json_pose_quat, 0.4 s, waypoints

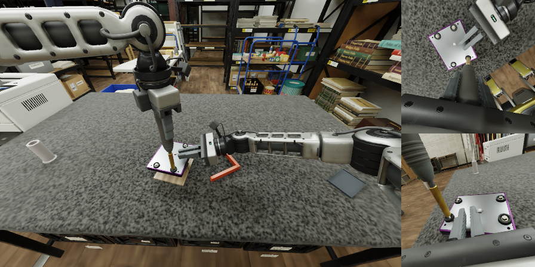R 452 54 108, 0 97 -24, 100 0 -1, 9. L 404 80 251, 0 0 -100, -81 -58 0, 32. Base. Camera 125 -3 469, 77 -2 -64, -3 -100 0
{"right": {"position": [0.452, 0.054, 0.108], "rotation": [0.437, -0.559, -0.555, -0.435], "gripper": 0.009}, "left": {"position": [0.404, 0.080, 0.251], "rotation": [0.001, 0.890, -0.456, 0.000], "gripper": 0.032}, "base": [0.000, 0.000, 0.000]}

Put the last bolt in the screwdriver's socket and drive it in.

{"right": {"gripper": 0.010}, "left": {"position": [0.404, 0.080, 0.247], "rotation": [-0.001, 0.887, -0.463, 0.000], "gripper": 0.000}}
